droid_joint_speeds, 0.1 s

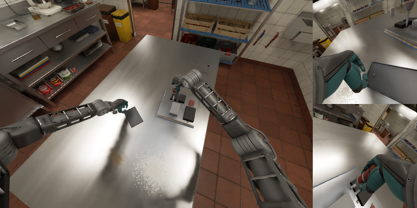R joints 56 25 -51 80 39 -72 29, 682 -128 925, -2 1 -100, 98 20 -2, 27, tips 15 23 124, 24 64 125, 7 66 126, -10 43 56. L joints 83 50 -117 87 73 -18 39, 603 227 790, -5 -24 -97, -96 27 -2, 2, tips 17 -35 106, 18 -60 108, 6 -44 74, -10 -40 66. Torso joints 330. Base. Head 0 58. Camera 228 0 1479, 52 0 -85, 0 -100 0

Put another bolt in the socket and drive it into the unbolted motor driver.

[-0.01, 0.03, 0.01, 0.03, 0.01, 0.00, -0.01, 0.87, 0.000, 0.000, 0.000, 0.000, 0.000, 0.000, 0.000, 0.000, 0.000, 0.000, 0.000, 0.000, 0.00, 0.00, 0.00, 0.00, -0.01, 0.00, 0.01, 0.98, 0.000, 0.000, 0.000, 0.000, 0.000, 0.000, 0.000, 0.000, 0.000, 0.000, 0.000, 0.000, 0.000, 0.000, 0.000, 0.00, 0.00, 0.00]
